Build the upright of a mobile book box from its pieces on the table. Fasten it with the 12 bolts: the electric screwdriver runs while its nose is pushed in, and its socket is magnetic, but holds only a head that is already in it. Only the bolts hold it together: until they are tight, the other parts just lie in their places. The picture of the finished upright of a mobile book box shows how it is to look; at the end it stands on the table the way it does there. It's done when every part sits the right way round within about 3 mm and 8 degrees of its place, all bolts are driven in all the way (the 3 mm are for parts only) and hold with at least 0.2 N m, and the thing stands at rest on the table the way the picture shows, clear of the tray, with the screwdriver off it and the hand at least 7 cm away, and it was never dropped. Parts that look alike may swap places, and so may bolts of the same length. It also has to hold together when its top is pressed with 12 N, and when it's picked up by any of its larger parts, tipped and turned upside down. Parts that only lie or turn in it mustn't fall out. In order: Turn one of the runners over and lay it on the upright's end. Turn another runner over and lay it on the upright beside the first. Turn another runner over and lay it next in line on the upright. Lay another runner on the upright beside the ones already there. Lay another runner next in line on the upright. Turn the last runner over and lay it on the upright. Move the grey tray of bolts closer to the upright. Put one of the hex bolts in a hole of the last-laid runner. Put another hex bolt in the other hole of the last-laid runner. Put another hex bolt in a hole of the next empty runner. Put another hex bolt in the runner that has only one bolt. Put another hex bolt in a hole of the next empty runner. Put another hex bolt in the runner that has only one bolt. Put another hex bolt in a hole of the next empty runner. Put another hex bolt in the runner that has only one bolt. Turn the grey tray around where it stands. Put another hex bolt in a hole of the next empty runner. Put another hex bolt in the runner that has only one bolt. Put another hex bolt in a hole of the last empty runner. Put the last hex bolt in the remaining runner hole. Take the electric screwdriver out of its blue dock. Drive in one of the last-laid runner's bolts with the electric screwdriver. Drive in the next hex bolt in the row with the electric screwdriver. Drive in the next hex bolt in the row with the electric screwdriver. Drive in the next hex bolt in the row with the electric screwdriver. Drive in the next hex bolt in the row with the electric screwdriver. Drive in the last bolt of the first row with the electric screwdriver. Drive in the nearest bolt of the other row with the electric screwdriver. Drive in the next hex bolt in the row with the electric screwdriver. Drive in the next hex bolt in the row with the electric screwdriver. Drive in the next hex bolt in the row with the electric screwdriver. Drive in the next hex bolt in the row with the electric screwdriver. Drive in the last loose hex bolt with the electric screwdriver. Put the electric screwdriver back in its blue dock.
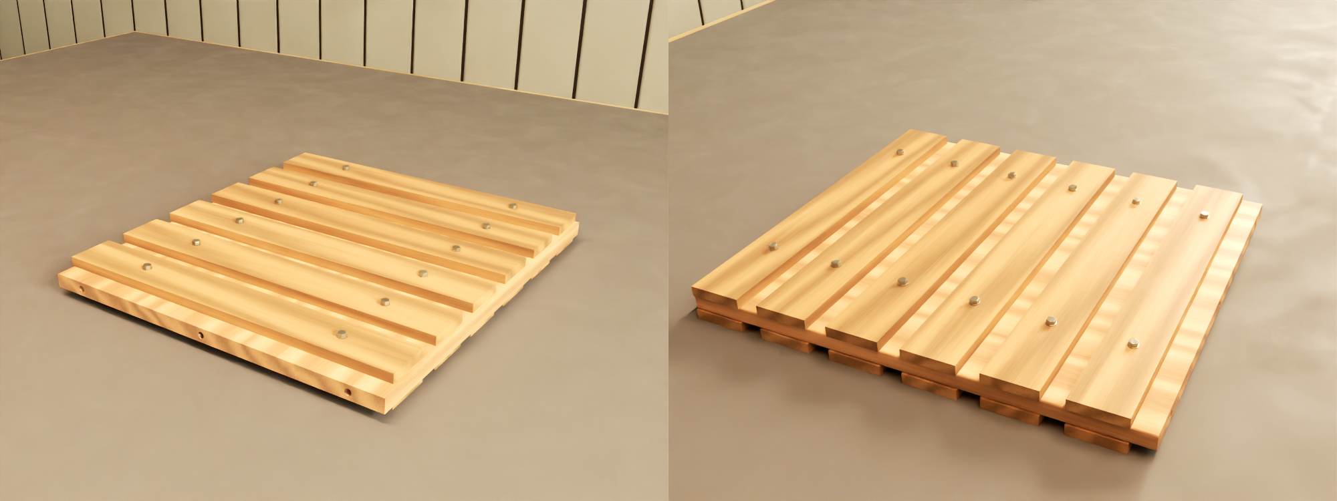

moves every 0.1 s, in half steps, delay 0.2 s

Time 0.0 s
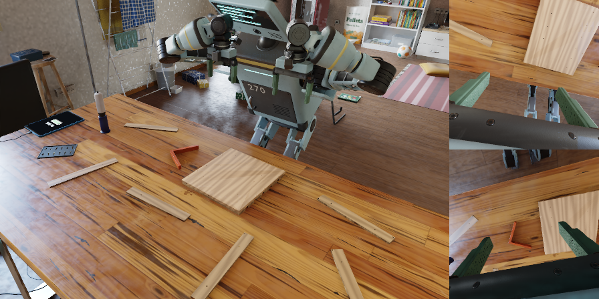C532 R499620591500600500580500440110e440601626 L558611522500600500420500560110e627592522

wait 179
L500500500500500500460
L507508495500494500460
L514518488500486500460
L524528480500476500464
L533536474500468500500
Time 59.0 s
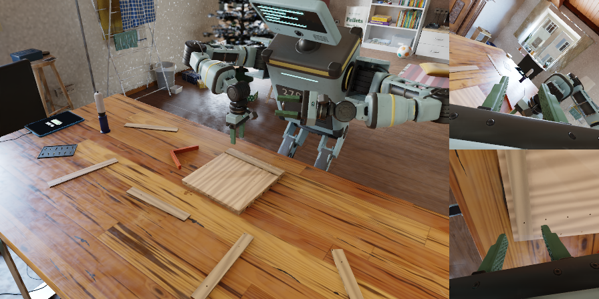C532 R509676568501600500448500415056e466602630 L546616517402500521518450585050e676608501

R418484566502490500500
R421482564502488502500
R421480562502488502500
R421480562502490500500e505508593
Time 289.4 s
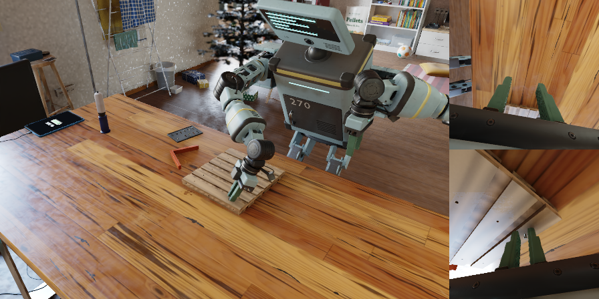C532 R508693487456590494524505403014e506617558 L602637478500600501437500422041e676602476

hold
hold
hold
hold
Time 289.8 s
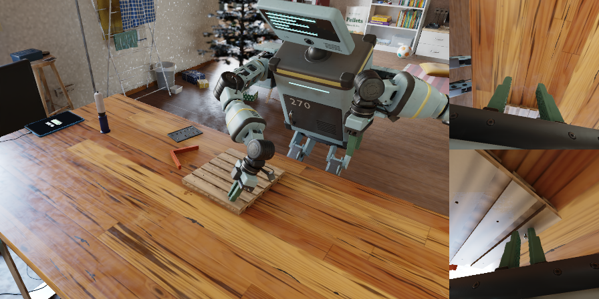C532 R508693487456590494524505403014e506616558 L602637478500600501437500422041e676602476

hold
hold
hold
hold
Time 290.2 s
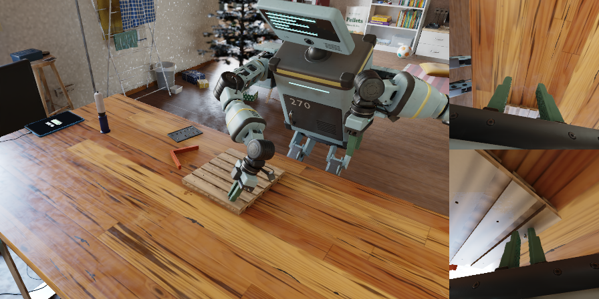C532 R508693487456590494524505403014e506616558 L602637478500600501437500422041e676602476

hold
hold
hold
hold
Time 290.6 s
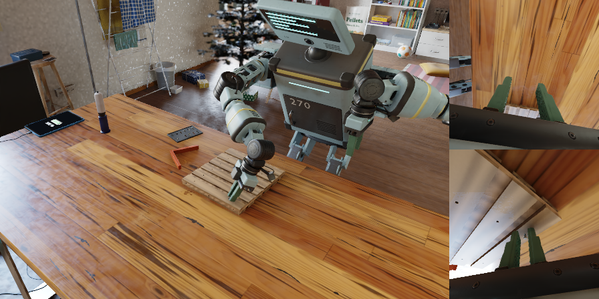C532 R508693487456590494524505403014e506617558 L602637478500600501437500422041e676602476

hold
hold
hold
hold
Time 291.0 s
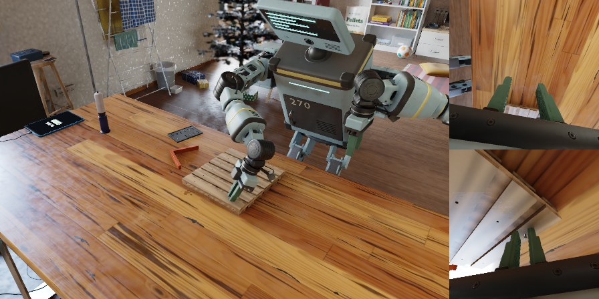C532 R508693487456590494524505403014e506616558 L602637478500600501437500422041e676602476

hold
hold
hold
hold
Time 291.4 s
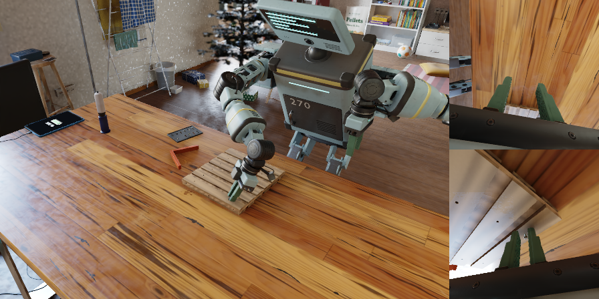C532 R508693487456590494524505403014e506617558 L602637478500600501437500422041e676602476

hold
hold
hold
hold
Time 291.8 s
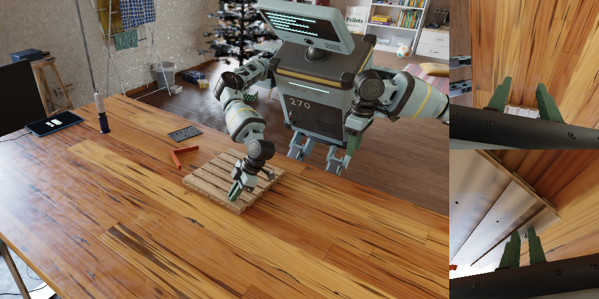C532 R508693487457590494524505403014e506616558 L602637478500600501437500422041e676602476

hold
hold
hold
hold
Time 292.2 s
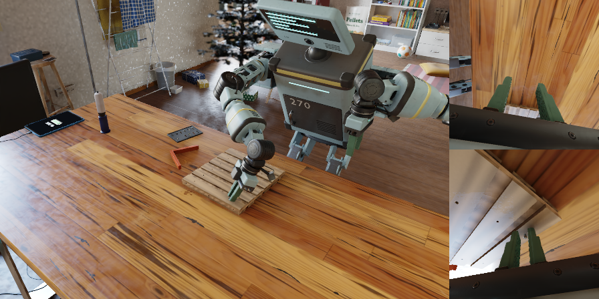C532 R508693487457590494524505403014e506617558 L602637478500600501437500422041e676602476

hold
hold
hold
hold
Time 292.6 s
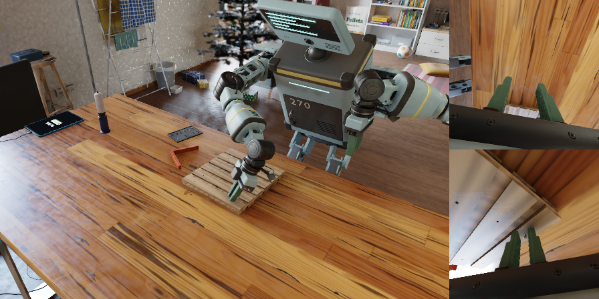C532 R508693487457590494524505403014e506616558 L602637478500600501437500422041e676602476

hold
hold
hold
hold
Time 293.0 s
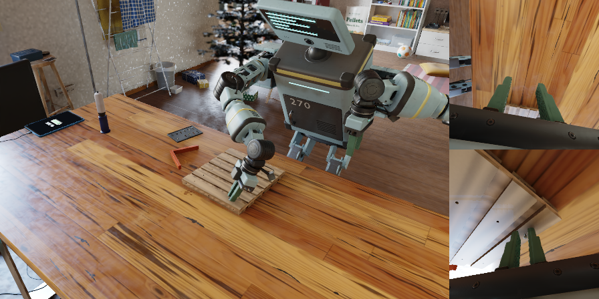C532 R508693487457590494524505403014e506617558 L602637478500600501437500422041e676602476

R498490502
R500466502
R496444511500500500520
R488436530498502500500
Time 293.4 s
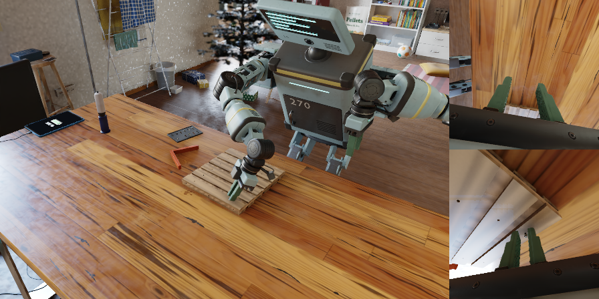C532 R508688488456590494524505403014e505614558 L602637478500600501437500422041e676602476

R480448543491506494500e449450543
R477476545483512485500
R474496554477516479500
R468508573478518478500
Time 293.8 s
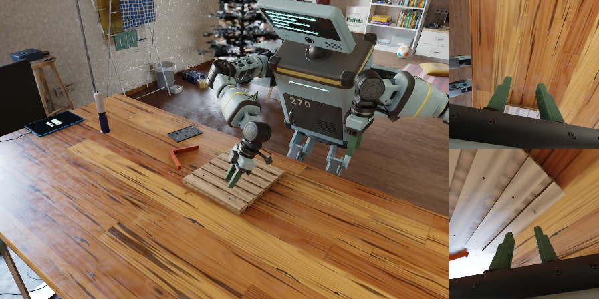C532 R505679495461591489520497402034e495605567 L602636478500600500437500422041e677601476

R462502580478518478500
R464502583478518476500
R466504583480518476500
R464504583480518474500
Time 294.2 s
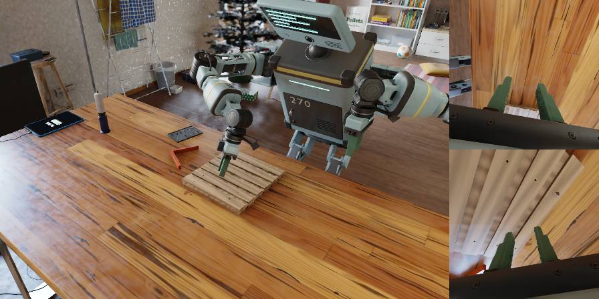C532 R497680512474594478504478403034e477605589 L602637478500600501437500422041e677601476

R464504583480518474500
R464502583482518474500e469516631
R464504585485516473500
R464502583485516471500
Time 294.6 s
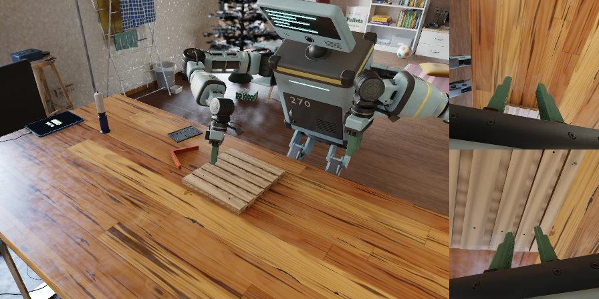C532 R490681530489593466486465407034e467609617 L602637478500600501437500422041e677601476

R464502585485518471500
R464502585487518471500
R464504585487516469500
R464504585487516469500
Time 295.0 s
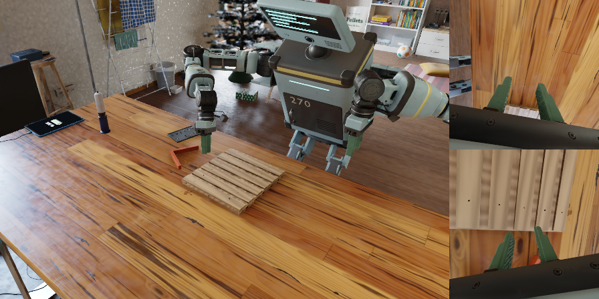C532 R482681549504590456466460415034e468614647 L602637478500600501437500422041e677601476

R464502585489516470500
R464500583490514468500
R464500583492514468500e544516578
R464502585494514466500
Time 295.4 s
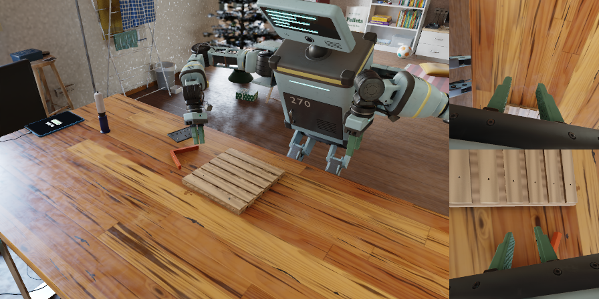C532 R474682567519583447447463423034e476618670 L602637478500600501437500422041e677601476

R464500585492512466500
R464498583492512466500e535510543
R466502581496512467500
R467500579496510465500
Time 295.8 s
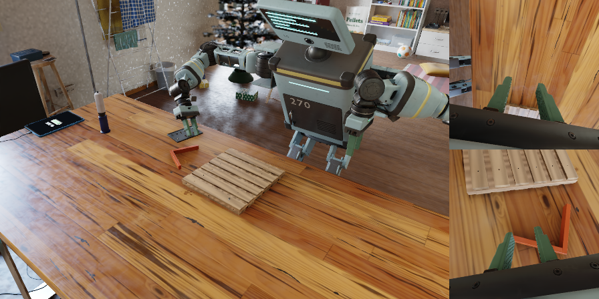C532 R465682588534572440430477432034e485620682 L602637478500600501437500422041e676602476

R471500566496510465500
R481502549498510465500
R484510544499506471500
R478524553499502482500
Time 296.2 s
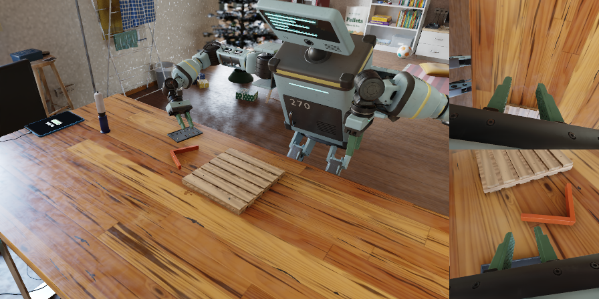C532 R460681600545561435422492438034e487621685 L602637478500600501437500422041e676603476

R476536550
R486542532500500498500
R496536511
R498518502
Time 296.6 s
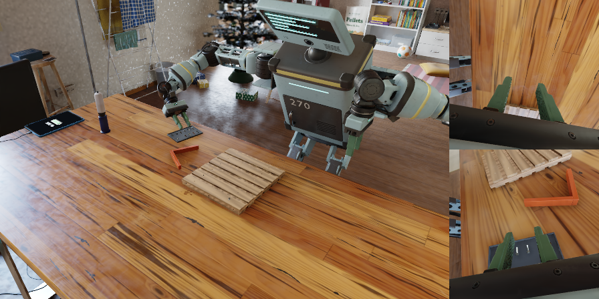C532 R456688610550557435421499439034e486621683 L602637478500600501437500422041e676603476

hold
R500500500
hold
hold
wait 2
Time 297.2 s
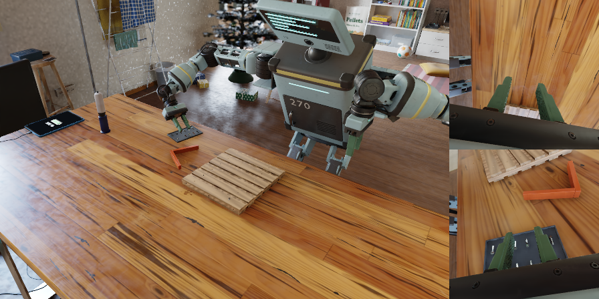C532 R456690610550557435421499439034e485621682 L602637478500600501437500422041e676603476

hold
R500504500500500500478
R502514500500494500500
R502522500502490500500
R500522500502492500500
R500518502500494498500
R502516502
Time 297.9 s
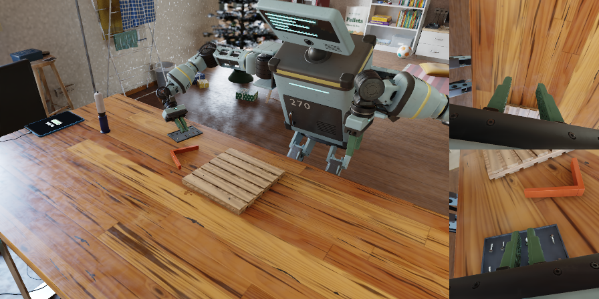C532 R456694610553558438424499435012e482622679 L602637478500600501437500422041e676603476

R502514500
R500512500
R500508500
hold
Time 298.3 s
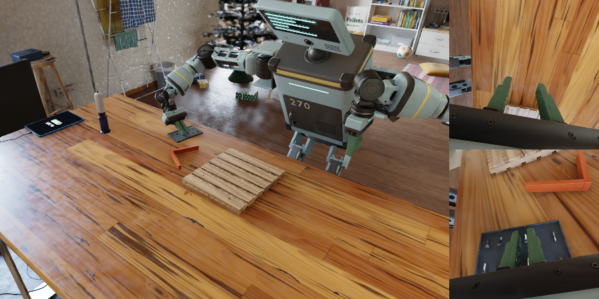C532 R456697610554557438425500434012e481622676 L602637478500600501437500422041e676603476

R500502500
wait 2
R500502500500500502488
hold
R500502500502500500500
hold
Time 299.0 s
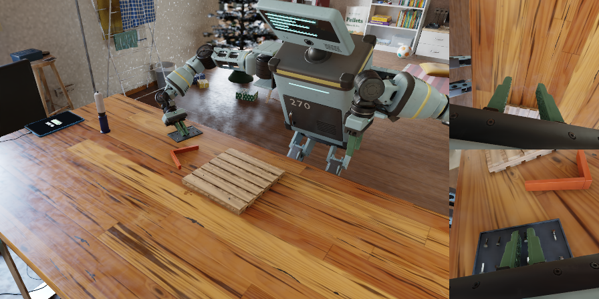C532 R456698610554557438425499434007e481622676 L602637478500600501437500422041e676603476

hold
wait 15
R500498500
R500476500
R501450494
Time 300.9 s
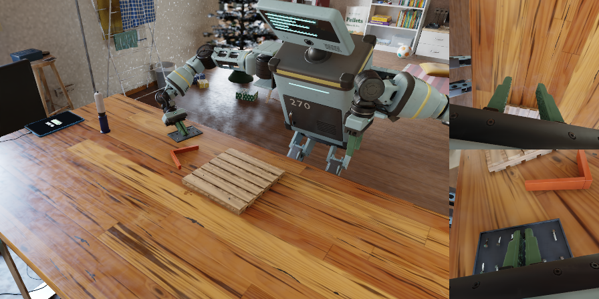C532 R456697610554558439425500434006e481622676 L602637478500600501437500422041e676603476

R506436479502500502500
R511440461503498507500
R511464451509498516500
R510488445516496525500
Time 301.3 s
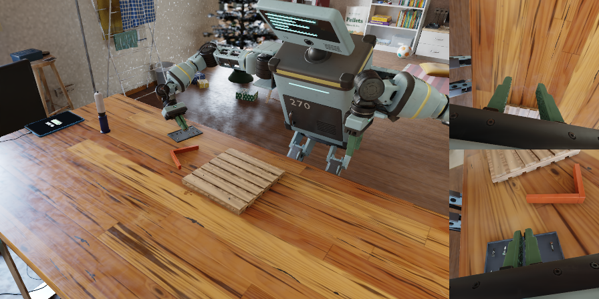C532 R457686606553560440425499434006e484621681 L602637478500600501437500422041e676603476

R513498431518496532500
R515500419520494532500
R516502415521494530500
R516502414519494530500
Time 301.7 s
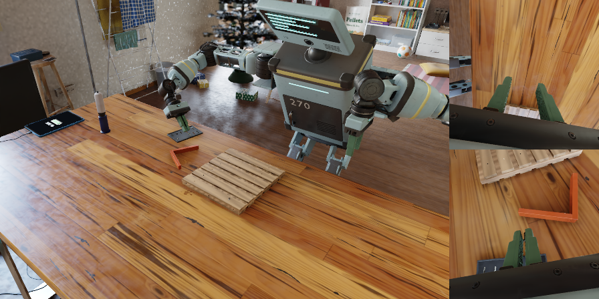C532 R460684591540577451429492430006e482620678 L602637478500600501437500422041e676603476

R518502414519494530500
R518500414521494530500
R516498414523494531500e459488407
R516498414523492529500
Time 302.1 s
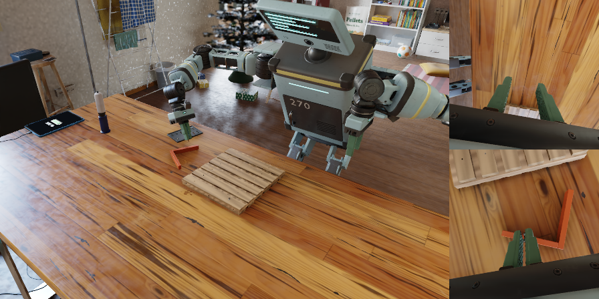C532 R464685572523591465435488425006e473620664 L602637478500600501437500422041e676603476

R516496414523492529500
R516498415525492529500e475480375
R514496415525492527500
R514494417525492527500
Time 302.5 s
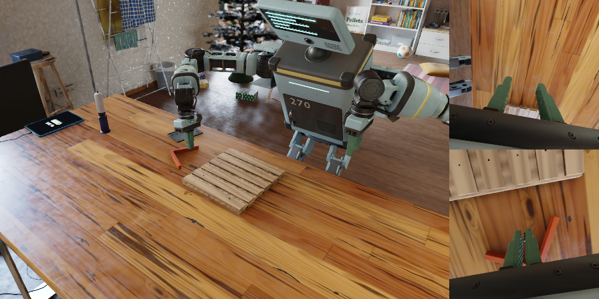C532 R468684554504598483442488419006e466616639 L602637478500600501437500422041e676603476

R518492416523492527500
R517494418526492525500
R516494417526492525500
R515494419526492525500
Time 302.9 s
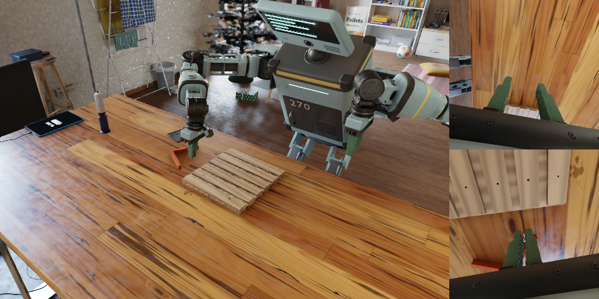C532 R471683536485599502449494414006e468612609 L602637478500600501437500422041e676603476

R515496432528492524500
R512498447527492521500
R510502455517494515500
R507512461510496510500
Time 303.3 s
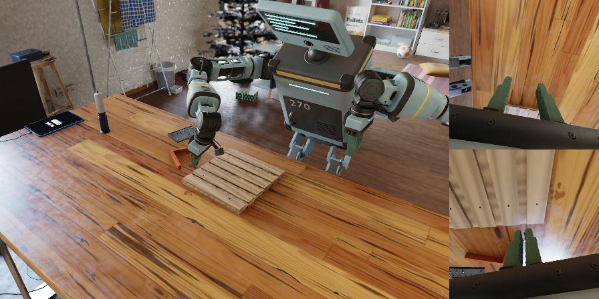C532 R474682521467592520454503411006e480612583 L602637478500600501437500422041e676603476

R506524471
R504530480
R502526490
R499518496
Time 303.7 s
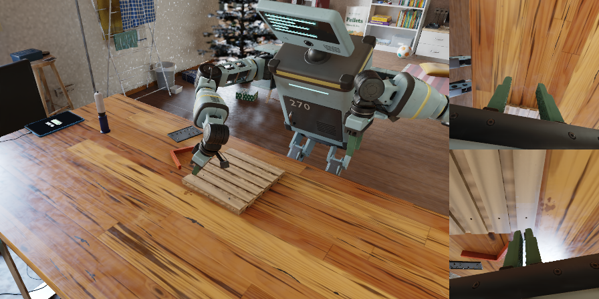C532 R475686514463590524456506411006e486615574 L602637478500600501437500422041e676603476

hold
hold
hold
hold
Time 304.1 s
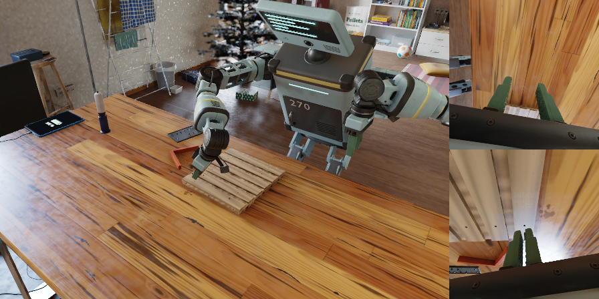C532 R475688513463590524456505411006e487617574 L602637478500600501437500422041e676603476

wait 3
R502506500
R502510500
R500512500
R500510500
R500510500
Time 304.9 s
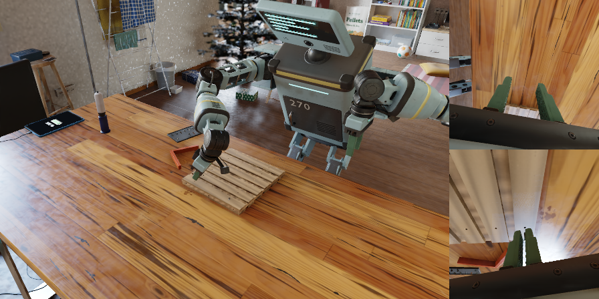C532 R475690513463590524456505411006e487618573 L602637478500600501437500422041e676603476

R500508498
R500506500
R500504500
hold
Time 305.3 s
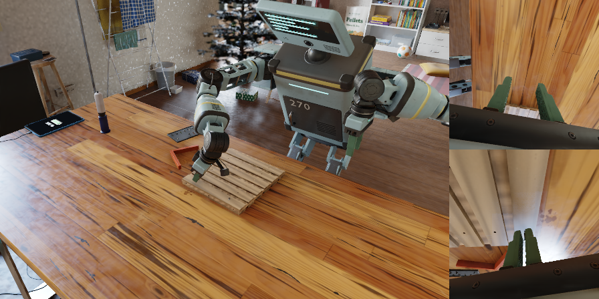C532 R475692513463590524456505411006e487619573 L602637478500600501437500422041e676603476

R500502500
R500504500
R500504500
R502506500
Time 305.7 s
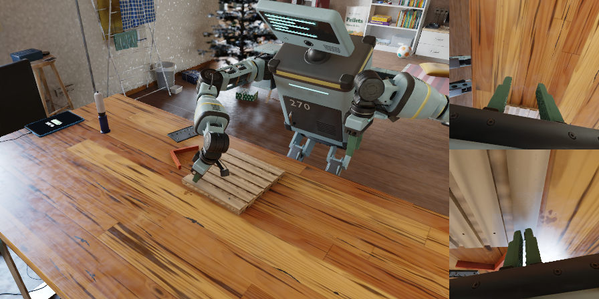C532 R475692513463590524456505411006e487619573 L602637478500600501437500422041e676603476

R502510500
R500500500500500500500
hold
hold
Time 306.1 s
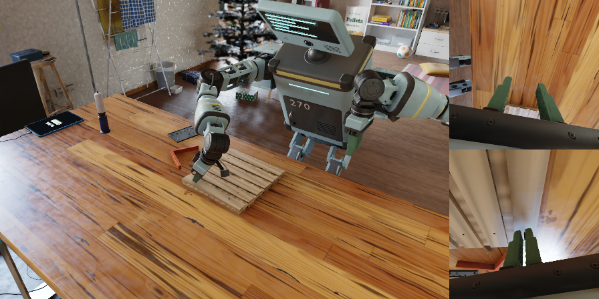C532 R475692513462589524456505411006e487619573 L602637478500600501437500422041e676603476

hold
hold
hold
hold
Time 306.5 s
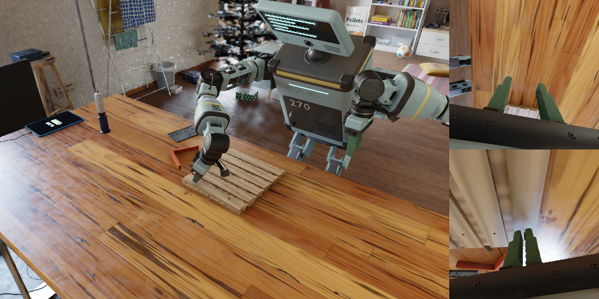C532 R475692513463590524455505411006e487619573 L602637478500600501437500422041e676603476

hold
hold
R502498502
hold
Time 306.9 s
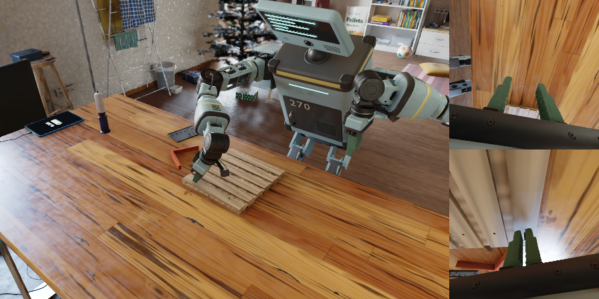C532 R475692513463590524455505411006e487619573 L602637478500600501437500422041e676603476

hold
R500502500
hold
R500502500
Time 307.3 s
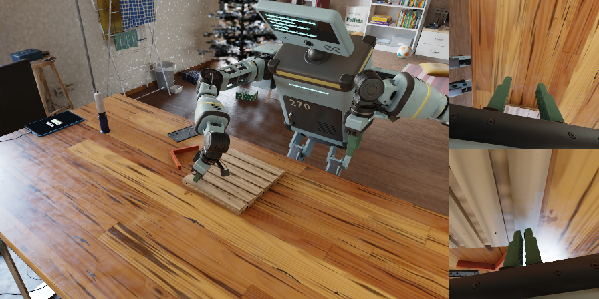C532 R475692514463590524455505411006e487619573 L602637478500600501437500422041e676603476

R500504500
R500506500
R500508500
R500500500
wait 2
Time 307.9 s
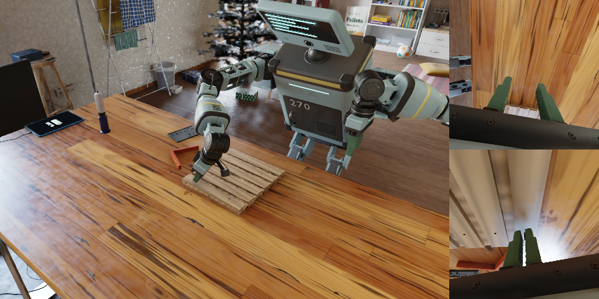C532 R475692514462589524455505411006e487619573 L602637478500600501437500422041e676603476

hold
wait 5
R500498498
hold
hold
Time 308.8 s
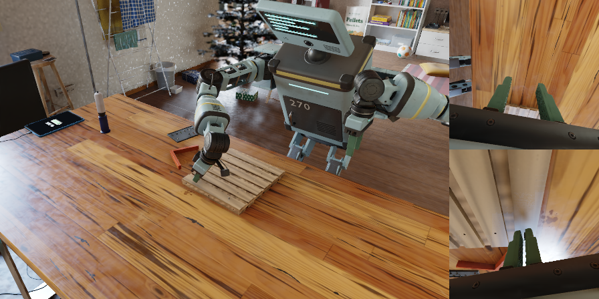C532 R475692513463590524455505411006e487619573 L602637478500600501437500422041e676603476

R500502500
R500504500
R500504500
R500504500
R500508500
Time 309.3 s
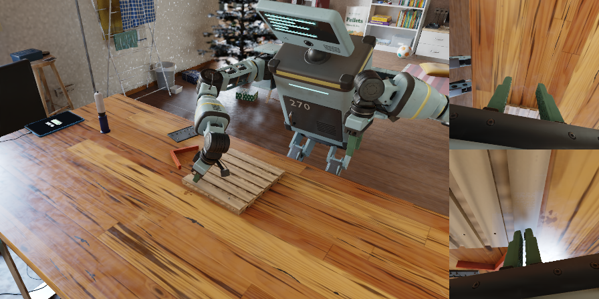C532 R475692513463590524455505411006e487619573 L602637478500600501437500422041e676603476

R500510500
R500500500
hold
hold
